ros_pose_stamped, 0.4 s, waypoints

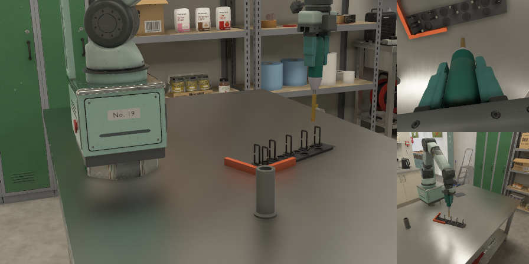R 484 -154 267, -3 -1 -100, 94 35 -3, 36. Camera -204 -1332 449, 29 92 -26, 95 -31 -3
pose: {position: {x: 0.4841, y: -0.1544, z: 0.2667}, orientation: {x: -0.569, y: -0.822, z: 0.011, w: 0.009}}
gripper: {position: 0.0360}

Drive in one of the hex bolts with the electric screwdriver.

pose: {position: {x: 0.5733, y: -0.0664, z: 0.2411}, orientation: {x: -0.557, y: -0.830, z: 0.013, w: 0.012}}
gripper: {position: 0.0259}
